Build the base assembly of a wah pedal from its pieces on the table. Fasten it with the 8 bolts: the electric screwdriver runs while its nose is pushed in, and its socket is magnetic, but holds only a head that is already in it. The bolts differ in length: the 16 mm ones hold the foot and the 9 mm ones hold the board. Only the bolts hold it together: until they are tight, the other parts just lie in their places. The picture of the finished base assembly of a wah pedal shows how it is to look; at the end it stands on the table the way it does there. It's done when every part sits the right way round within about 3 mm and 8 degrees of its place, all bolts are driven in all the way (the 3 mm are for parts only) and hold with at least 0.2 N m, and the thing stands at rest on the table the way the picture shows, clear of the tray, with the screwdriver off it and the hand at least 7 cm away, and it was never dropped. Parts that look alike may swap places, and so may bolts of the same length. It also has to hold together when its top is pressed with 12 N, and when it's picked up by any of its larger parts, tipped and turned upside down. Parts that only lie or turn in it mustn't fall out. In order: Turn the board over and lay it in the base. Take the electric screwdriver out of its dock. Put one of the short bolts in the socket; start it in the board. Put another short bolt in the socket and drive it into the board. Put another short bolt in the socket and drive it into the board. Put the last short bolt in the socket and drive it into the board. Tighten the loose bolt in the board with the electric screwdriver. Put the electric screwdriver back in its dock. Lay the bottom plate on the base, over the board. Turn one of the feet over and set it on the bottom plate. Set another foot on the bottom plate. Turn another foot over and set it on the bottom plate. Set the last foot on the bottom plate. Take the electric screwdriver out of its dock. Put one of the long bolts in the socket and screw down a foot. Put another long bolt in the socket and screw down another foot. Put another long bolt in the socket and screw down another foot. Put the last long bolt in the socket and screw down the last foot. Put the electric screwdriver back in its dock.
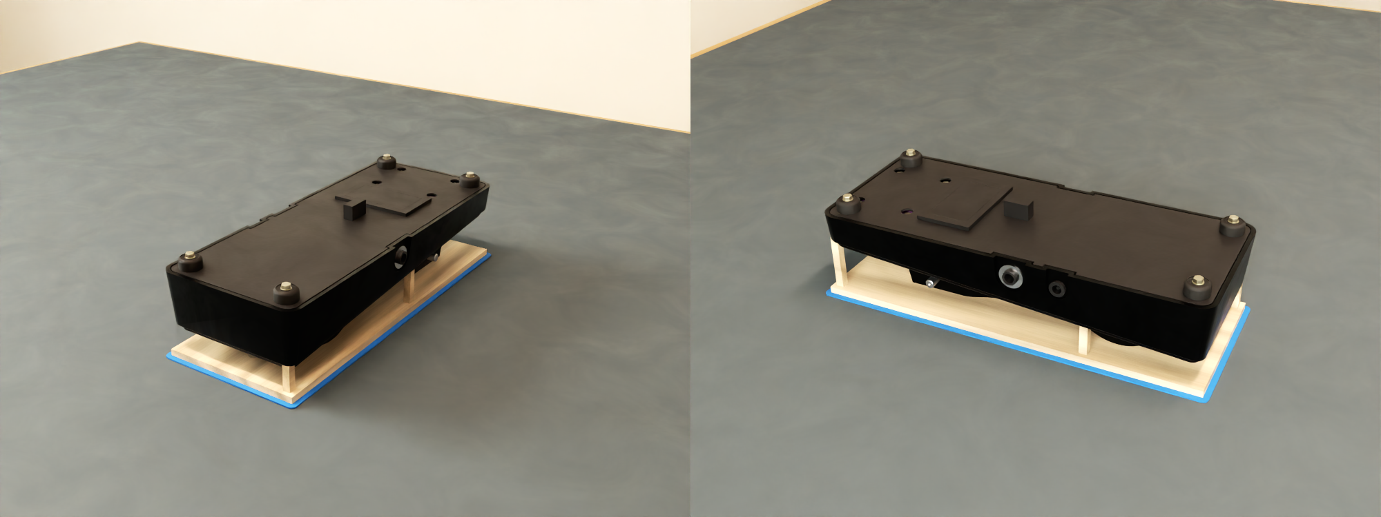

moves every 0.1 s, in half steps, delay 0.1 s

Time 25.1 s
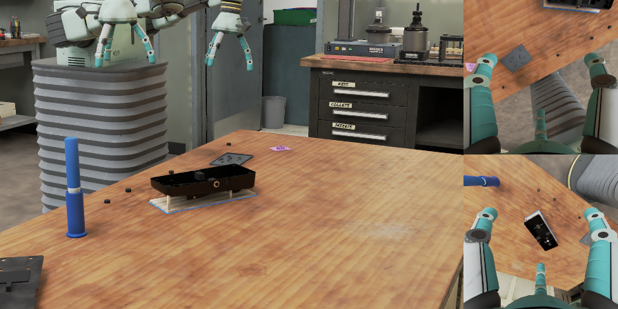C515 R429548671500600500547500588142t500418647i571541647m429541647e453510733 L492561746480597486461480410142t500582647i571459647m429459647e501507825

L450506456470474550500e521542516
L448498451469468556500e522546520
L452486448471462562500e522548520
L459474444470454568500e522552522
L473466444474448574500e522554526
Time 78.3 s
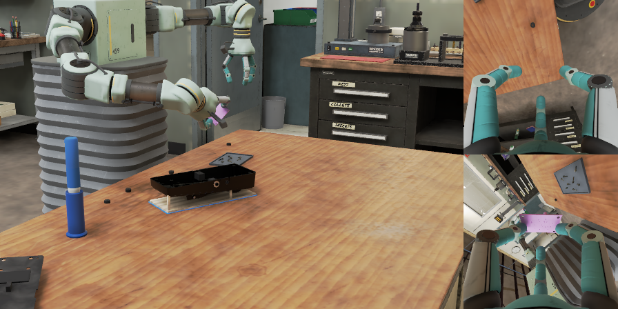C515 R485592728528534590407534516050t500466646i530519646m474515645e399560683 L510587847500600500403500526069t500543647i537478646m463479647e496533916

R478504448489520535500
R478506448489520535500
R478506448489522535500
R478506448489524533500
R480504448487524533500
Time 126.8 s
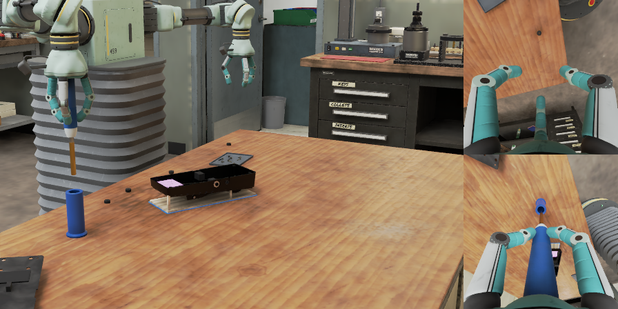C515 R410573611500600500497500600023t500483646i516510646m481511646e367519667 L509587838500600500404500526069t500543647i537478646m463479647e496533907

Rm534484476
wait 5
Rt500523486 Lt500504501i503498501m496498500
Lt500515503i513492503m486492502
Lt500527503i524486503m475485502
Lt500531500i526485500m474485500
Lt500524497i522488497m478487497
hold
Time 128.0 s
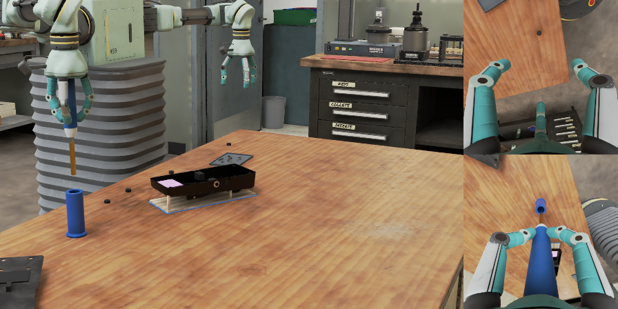C515 R410573611500600500497500600023t500483645i516510646m481511646e367519667 L509587838500600500404500526128t500573649i562464649m438464649e496533907

Lt500506498
hold
Lt500501500
hold
hold
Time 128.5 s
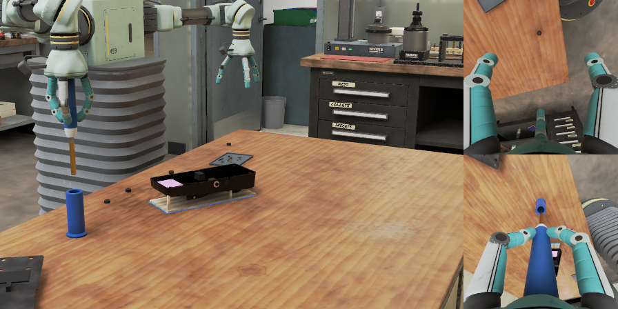C515 R410573611500600500497500600023t500483645i516510646m481511646e367519667 L509587838500600500404500526142t500582647i571459647m429459647e496533907

hold
L498500498t500491500i493504500m507504500
L497504490t500488500i490506500m511506500
L496512472502500498500t500489500i490506500m510506500
L496522453t500492499i491505499m509505499
L496530431502500496500t500494500i490505500m510506500
R500494502 L493538415502500496500t500495500i490505500m510506500
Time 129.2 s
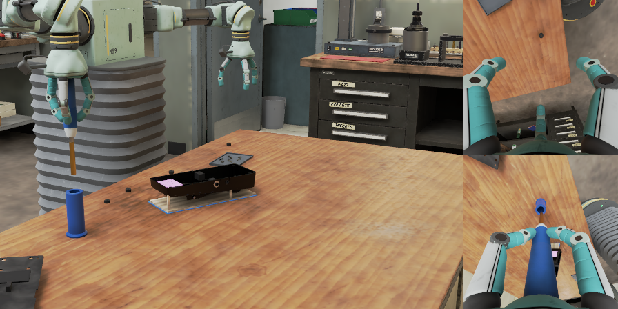C515 R410572611500600500497500600023t500483645i516510646m481511646e367519667 L509590832501600501404500527118t500568647i557467647m443467647e501534900

L490542403504500494500t500494500i490506500m511506500
L490546399504500494500t500493500i490506500m510506500
L491546397504500494500t500492500i490506500m510506500
L491546397502500494500t500492500i490506498m510506498
L489548397504500494500t500491500i490506494m510506494e526536378
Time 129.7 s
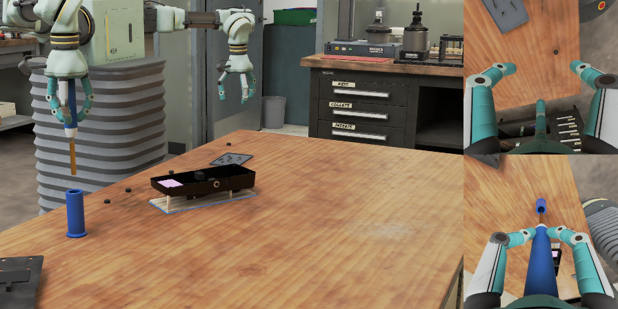C515 R410573611500600500497500600023t500483645i516510646m481511646e367519667 L508599811504600505404503526088t500558647i542475647m458476647e511538876

L489548397t500491500i490506490m510506490
L489546397504500496500t500491500i489506488m511506488
L489546397502500494500t500489494i490506491m510506491
L490542403502500494500t500488490i490506495m509505495
Rt500523487 L491536413502500494500t500488488i491505499m509505499
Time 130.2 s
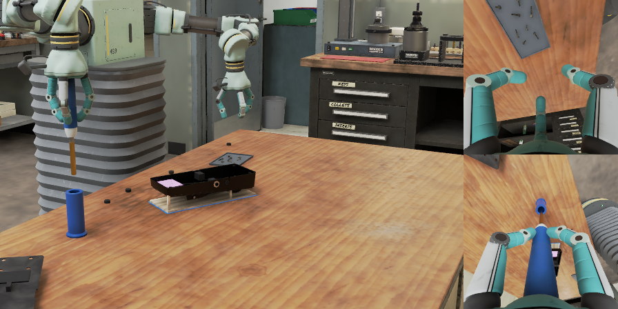C515 R410572611500600500497500600023t500483645i516510646m481511646e367519667 L506610788508599509404505527052t500542644i526485633m474485633e513545850

L494526431t500488491i495503500m505503500
Rm535484475 L494520451t500491495i496502500m504502500
L496512472500500498500t500493498e491520465
Lt500495499
Lt500495500
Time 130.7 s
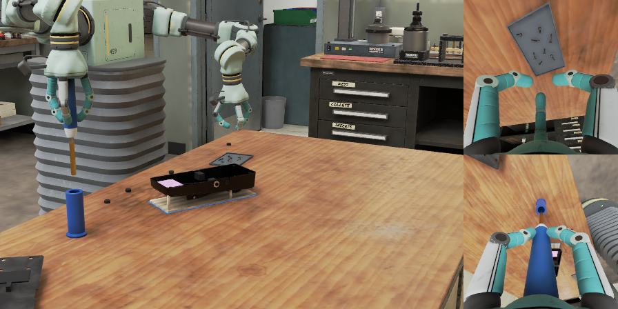C515 R410572611500600500497500600023t500483646i516510646m482512646e367518667 L505616775510599510404507527030t500527633i518489633m481489633e511549838

Lt500495500
Lt500496499i497502499m503502499
Lt500495498i494504497m506504497
Lt500499500i501500500m499500500
Lt500501501m498499501
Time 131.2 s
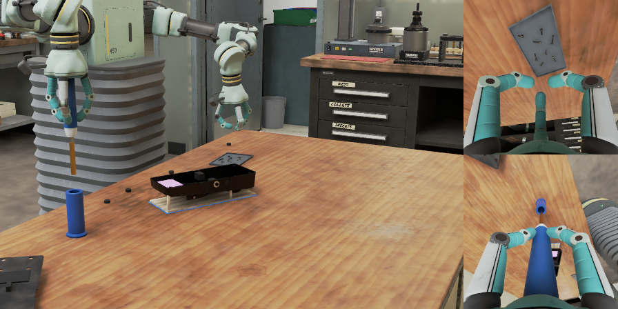C515 R410572611500600500497500600023t500483646i516510646m482512646e367519667 L505616774510599510404507527020t500519632i515492631m485491631e511549838

hold
hold
Rt500522487
hold
hold
hold
hold
hold
hold
hold
hold
hold
hold
hold
hold
hold
hold
hold
hold
Ri466485475
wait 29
Rt500521488
hold
Ri465485475 Lt500498500i499500500m501501500
Rm535484474 L494506499500498500500t500494500i496502500m504502500
L491516493500492500500
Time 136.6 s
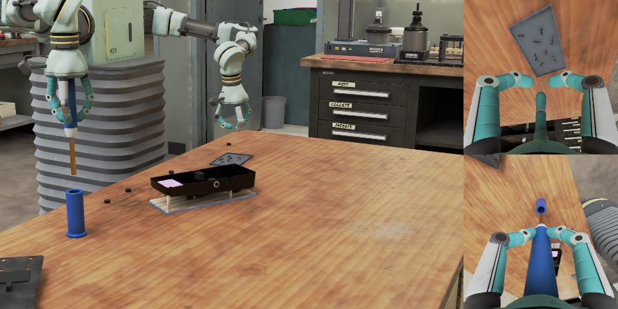C515 R410572611500600500497500600023t500483646i516510646m482512646e367518667 L505616774510599510404507526023t500519633i517490632m483490633e511549838

Rm535484475 L479538484500482500500t500495500i496502500m504502500
Ri466485476 L468558473502472498500t500500499i499500499m501501499
L459574466502466498500t500496497i493504496m507504496
L457578464502464496500t500491494i487507491m513507491
Ri465485475m535484474 L464568471502468496500t500488492i485509488m516509488
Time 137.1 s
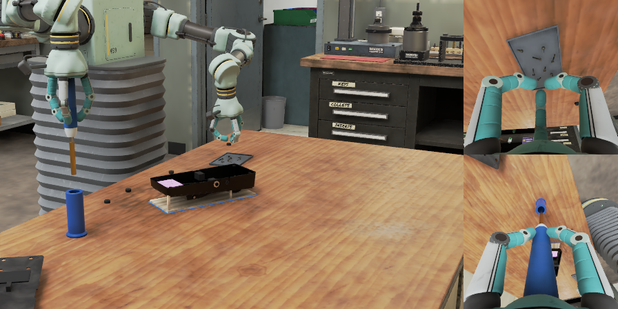C515 R410572611500600500497500600023t500483646i516510646m482512646e367519667 L498629768508599514401507507006t500512630i509494629m491495629e507556829

R498494506 L472550480500476496500t500491495i489506492m511506492
L483528491500486498500t500506505i506497506m494496506
Rm535484475 Lt500506505
Ri466485476
Lm497498502
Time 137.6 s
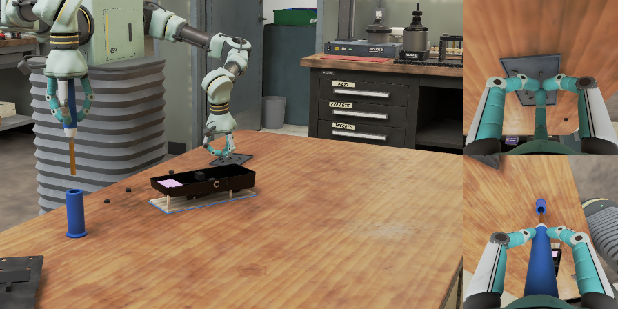C515 R410572611500600500497500600023t500483646i516510646m482512646e366519667 L495636766508598516400509496010t500513632i511494632m489493632e504560824

Ri465485475m535484474
hold
hold
Rm535484475
Ri466485476
hold
Ri465485475m535484474
hold
hold
hold
Ri466485476
hold
Ri465485475
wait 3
L500502502
L500506502
L498510502
L498512502
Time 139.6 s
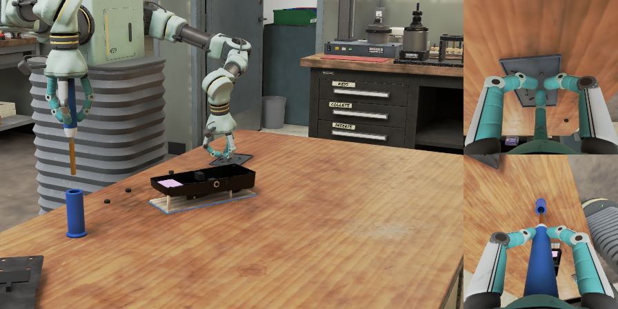C515 R410572611500600500497500600023t500483646i516510646m482512646e366519667 L495637765508598515400509496012t500514633i512493633m488493633e504561824

L498512502
L500512504
L500510504
L500508504
L500506502
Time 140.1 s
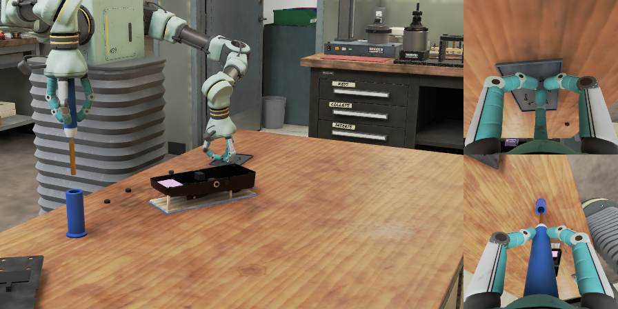C515 R410572611500600500497500600023t500483646i516510646m482512646e366519667 L495640765508598515400509497012t500514633i512493633m488493633e503563823

L500506502e494516498
L500504502
L500506502
L500504502
L500506502
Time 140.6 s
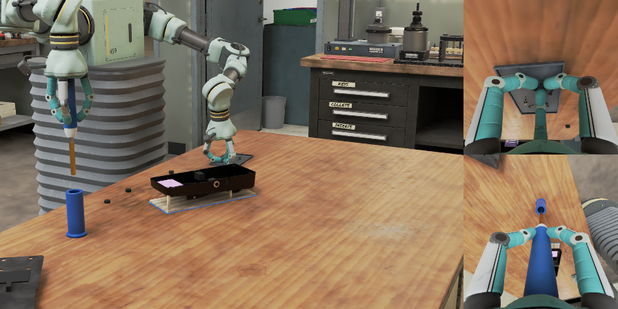C515 R410572611500600500497500600023t500483646i516510646m482512646e366519667 L495641765508598515400509497012t500514632i512493633m488493633e503565824

L500496504
hold
hold
L498498502
hold
